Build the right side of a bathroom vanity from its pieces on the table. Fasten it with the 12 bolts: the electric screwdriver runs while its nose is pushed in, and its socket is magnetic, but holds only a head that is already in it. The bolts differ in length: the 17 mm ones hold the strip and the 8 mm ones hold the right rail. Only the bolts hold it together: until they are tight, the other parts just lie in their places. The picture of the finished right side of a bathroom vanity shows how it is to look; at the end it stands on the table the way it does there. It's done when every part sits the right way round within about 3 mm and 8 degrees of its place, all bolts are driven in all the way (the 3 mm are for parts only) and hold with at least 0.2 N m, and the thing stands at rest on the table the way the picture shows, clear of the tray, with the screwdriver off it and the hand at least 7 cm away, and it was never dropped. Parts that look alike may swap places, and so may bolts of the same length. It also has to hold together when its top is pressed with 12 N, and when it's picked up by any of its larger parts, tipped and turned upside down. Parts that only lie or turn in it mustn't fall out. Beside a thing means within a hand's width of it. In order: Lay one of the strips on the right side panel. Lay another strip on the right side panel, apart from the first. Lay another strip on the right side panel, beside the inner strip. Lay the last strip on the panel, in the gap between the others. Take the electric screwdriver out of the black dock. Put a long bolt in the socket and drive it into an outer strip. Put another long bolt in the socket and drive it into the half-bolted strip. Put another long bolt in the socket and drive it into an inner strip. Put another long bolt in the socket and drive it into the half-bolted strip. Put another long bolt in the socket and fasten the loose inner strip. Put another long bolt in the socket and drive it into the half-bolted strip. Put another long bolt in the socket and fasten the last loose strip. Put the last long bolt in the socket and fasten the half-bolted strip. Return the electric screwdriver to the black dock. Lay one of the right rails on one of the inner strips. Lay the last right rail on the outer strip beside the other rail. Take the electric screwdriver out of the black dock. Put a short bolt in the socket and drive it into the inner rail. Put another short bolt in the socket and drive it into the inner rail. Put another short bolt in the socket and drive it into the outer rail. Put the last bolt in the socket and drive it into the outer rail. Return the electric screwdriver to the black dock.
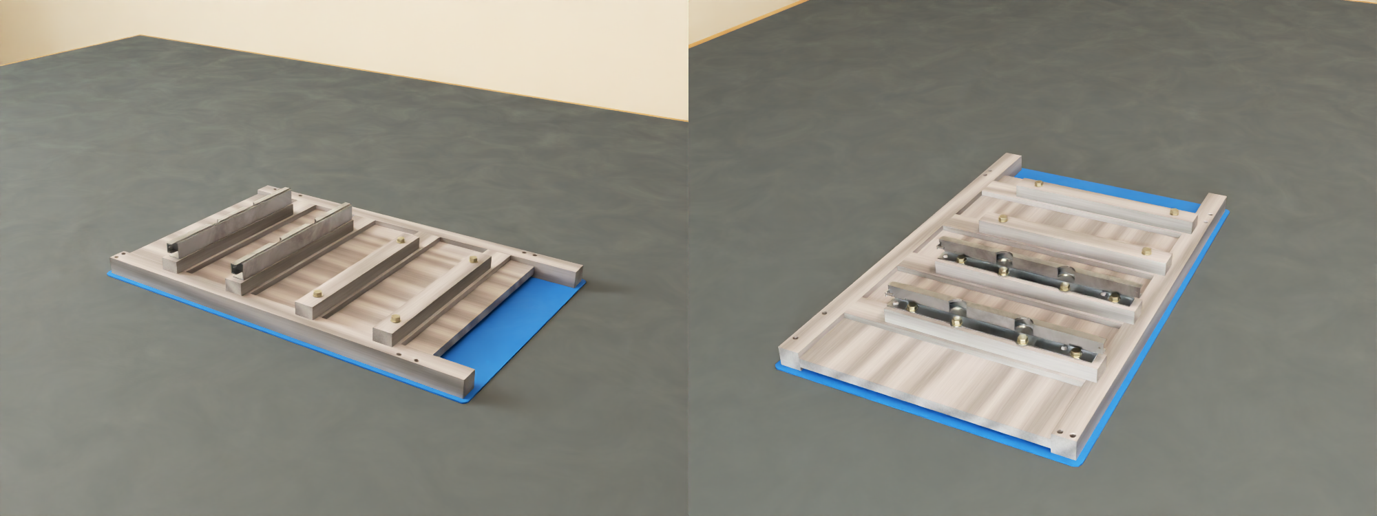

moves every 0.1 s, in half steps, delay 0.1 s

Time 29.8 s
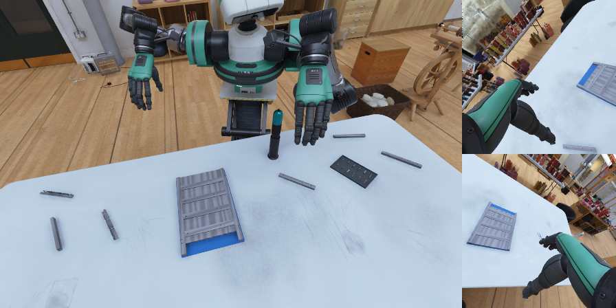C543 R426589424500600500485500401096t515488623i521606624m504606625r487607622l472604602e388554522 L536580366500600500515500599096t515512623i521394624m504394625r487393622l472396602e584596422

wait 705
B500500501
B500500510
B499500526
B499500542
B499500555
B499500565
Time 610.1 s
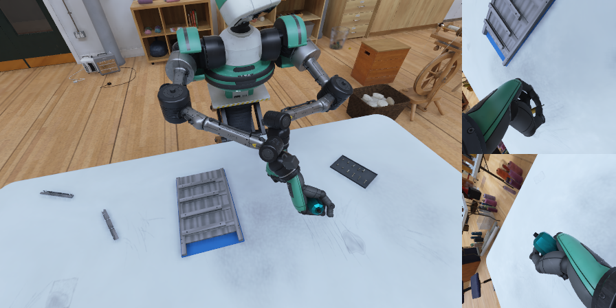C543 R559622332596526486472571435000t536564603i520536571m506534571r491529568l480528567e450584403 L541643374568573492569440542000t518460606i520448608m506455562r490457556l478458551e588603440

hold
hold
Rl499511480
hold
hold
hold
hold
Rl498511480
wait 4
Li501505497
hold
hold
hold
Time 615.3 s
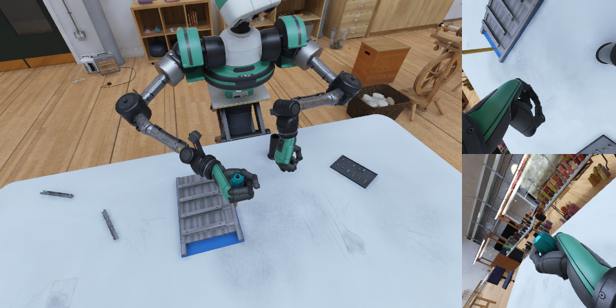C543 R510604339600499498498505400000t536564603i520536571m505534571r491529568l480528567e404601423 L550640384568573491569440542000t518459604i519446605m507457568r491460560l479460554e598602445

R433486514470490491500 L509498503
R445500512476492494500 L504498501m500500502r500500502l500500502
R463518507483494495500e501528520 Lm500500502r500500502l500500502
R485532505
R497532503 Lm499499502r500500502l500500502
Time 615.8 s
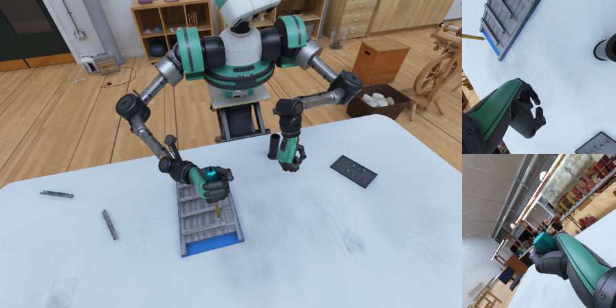C543 R496605343600494505504482402000t536564603i520536571m505534571r491529568l480528567e399607431 L551639384568573491569440542000t517463606i518443608m507457573r491460564l479461558e600602447

Rm500510482
hold
hold
Ri501509483
R501498501499500501500
hold
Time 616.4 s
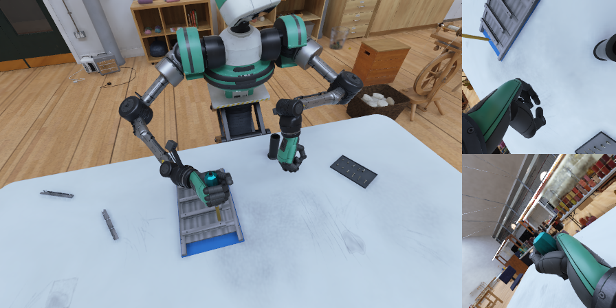C543 R496608343600493506504482402000t536564603i520536571m506534571r491529568l480528567e400610432 L551639384568573491569440542000t517463606i519443608m506456574r491460566l479461560e600602447

hold
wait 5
Ri502509483
hold
hold
Rl499511480
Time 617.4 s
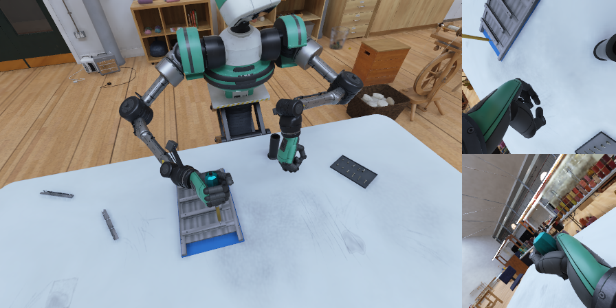C543 R496608343600493506504481402000t536564603i520536571m506534571r491529568l480528567e400610432 L551639384568573491569440542000t517463606i519443608m506456574r491460566l479461560e600602447

Rt497510493
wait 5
Rt498509494r498510481
hold
Rl498511481
Rt498509495
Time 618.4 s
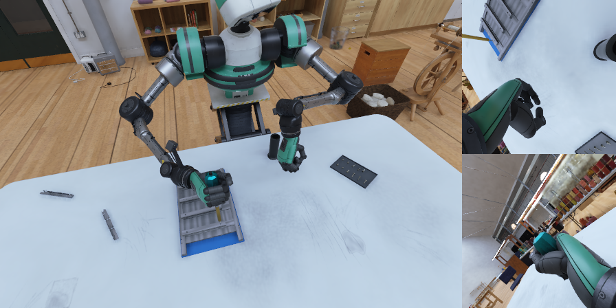C543 R496608343600493506504481402000t536565602i520536571m506534571r491529568l480528567e400610432 L551639384568573491569440542000t517463606i519443608m506456574r491460566l479461560e600602447

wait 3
Rr499510481
hold
hold
Ri501509483
hold
hold
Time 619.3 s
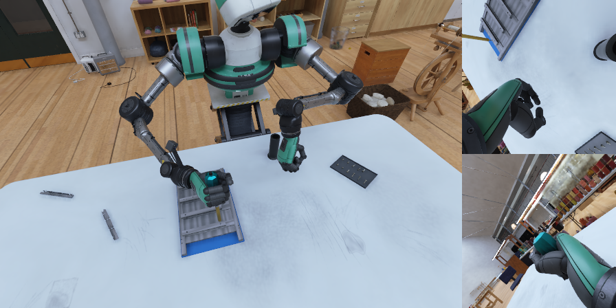C543 R496608343600493506504481402000t536564603i520536571m506534571r491529568l480528567e400610432 L551639384568573491569440542000t517463606i519443608m506456574r491460566l479461560e600602447

hold
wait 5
R500500503
R500502503l499511481
R500504503
R501506501
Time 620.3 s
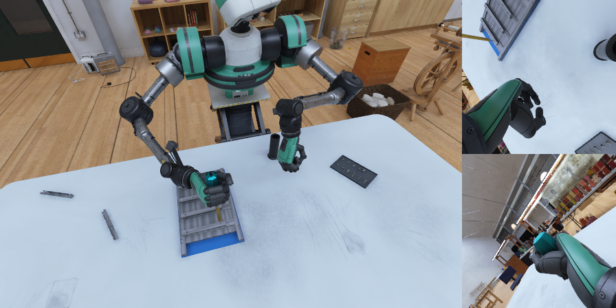C543 R496609343600493506504481402000t536564603i520536571m506534571r491529568l480528567e400610432 L551639384568573491569440542000t517463606i519443608m506456574r491460566l479461560e600602447

R501506501
R500504500t497510494
R499506501
R499508501
R499510501
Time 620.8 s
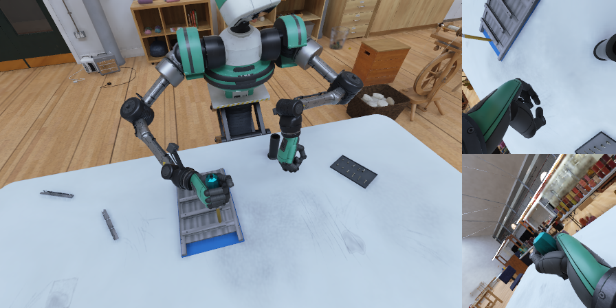C543 R496610343600493506504481402000t536564603i520536571m506534571r491529568l480528567e401611433 L551639384568573491569440542000t517463606i519443608m506456574r491460566l479461560e600602447

R500508500
R501510501
R501508501
R500498500l498511481
R500496500m499510482
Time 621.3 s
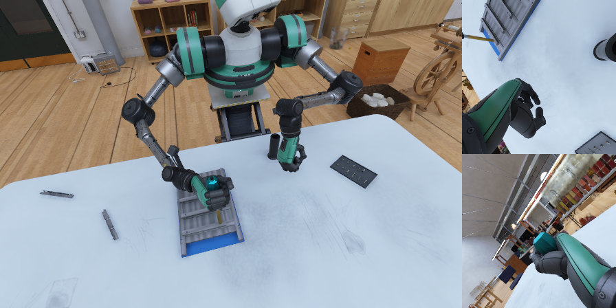C543 R496613343600494506504481402000t536564603i520536571m506534571r491529568l480528567e402612433 L551639384568573491569440542000t517463606i519443608m506456574r491460566l479461560e600602447

hold
hold
hold
Rt498510493
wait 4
Ri502509482
hold
Rm500510483
hold
hold
hold
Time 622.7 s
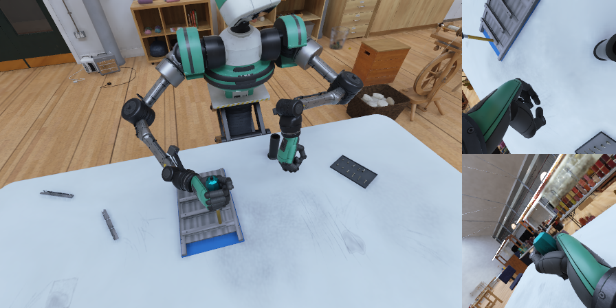C543 R496613343600493506504481402000t536565602i520536571m505534571r491529568l480528567e401612433 L551639384568573491569440542000t517463606i519443608m506456574r491460566l479461560e600602447

Rt498509494
hold
hold
hold
hold
hold
hold
hold
hold
Rt497509495l499511481
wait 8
R500500503m500510482r499511481
R500506503l498511481
R500510503
R501514501
R501514501i501509483
hold
R501510499
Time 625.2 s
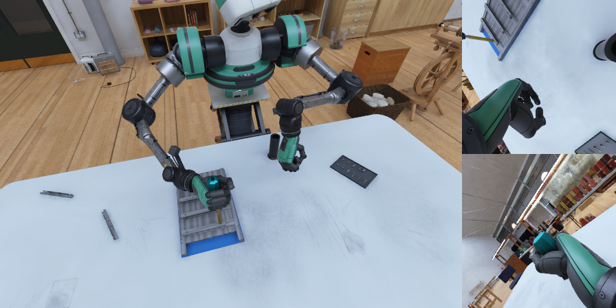C543 R497614343600494506505481402000t536564603i520536571m506534571r491529568l480528567e402612433 L551639384568573491569440542000t517463606i519443608m506456574r491460566l479461560e600602447

R501510499
R501512499
hold
hold
R500508500t498509494
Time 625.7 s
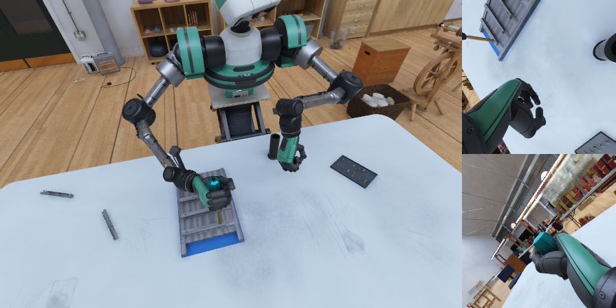C543 R497614343600495506505481402000t536564603i520536571m506534571r491529568l480528567e402612433 L551639384568573491569440542000t517463606i519443608m506456574r491460566l479461560e600602447

hold
Re501502499
R499510499
R500512500l499511481
hold
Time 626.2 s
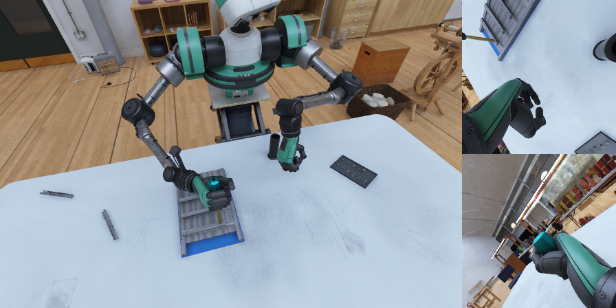C543 R497614343600495506505481402000t536565602i520536571m506534571r491529568l480528567e402612432 L551639384568573491569440542000t517463606i519443608m506456574r491460566l479461560e600602447

hold
hold
R499512499l498511481
hold
hold
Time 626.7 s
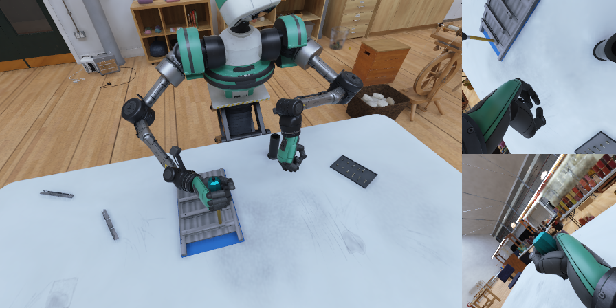C543 R497615344600495506505481402000t536565602i520536571m506534571r491529568l480528567e402612432 L551639384568573491569440542000t517463606i519443608m506456574r491460566l479461560e600602447

hold
R500512500
hold
R499512499r498510481
R500512497
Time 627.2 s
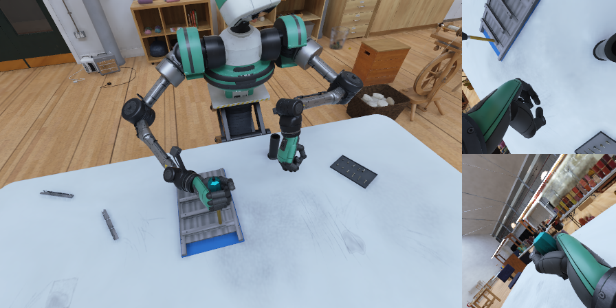C543 R497615344600495506505481402000t536565602i520536571m506534571r491529568l480528567e402612432 L551639384568573491569440542000t517463606i519443608m506456574r491460566l479461560e600602447

hold
R499512499
hold
R499512499
hold
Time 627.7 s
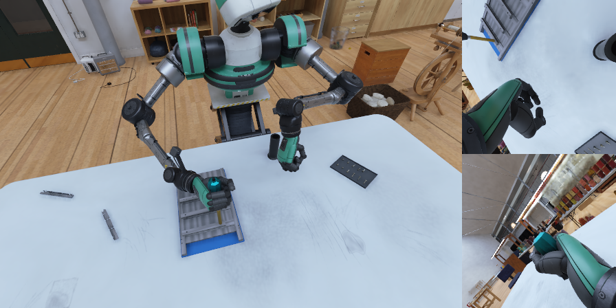C543 R497615344600495506505481402000t536565602i520536571m506534571r491529568l480528567e402612432 L551639384568573491569440542000t517463606i519443608m506456574r491460566l479461560e600602447

R500512500
hold
R499514499m499510483
hold
hold
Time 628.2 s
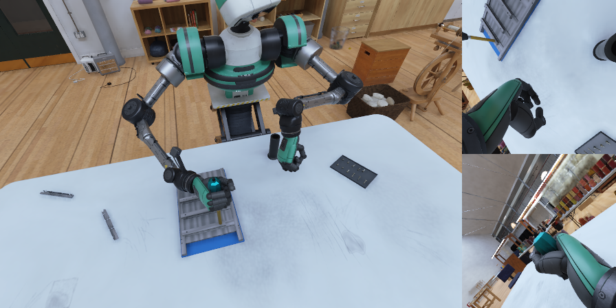C543 R497615344600495506505481402000t536565602i520536571m505534571r491529568l480528567e402612432 L551639384568573491569440542000t517463606i519443608m506456574r491460566l479461560e600602447

hold
hold
hold
hold
hold
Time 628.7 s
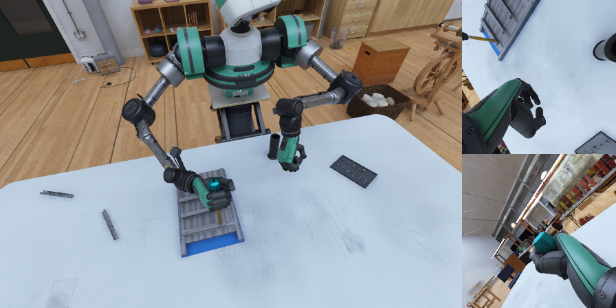C543 R497616344600495506505481402000t536565602i520536571m505534571r491529568l480528567e402612432 L551639384568573491569440542000t517463606i519443608m506456574r491460566l479461560e600602447

hold
Rr499511482
R500512500m500510483
hold
hold
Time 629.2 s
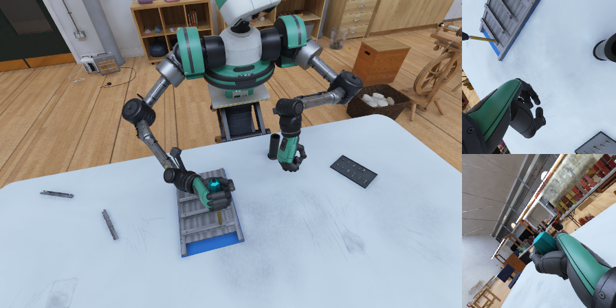C543 R497616344600495506505481402000t536565602i520536571m505534571r491529568l480528567e402612432 L551639384568573491569440542000t517463606i519443608m506456574r491460566l479461560e600602447

R499512499
hold
hold
R499512499
hold
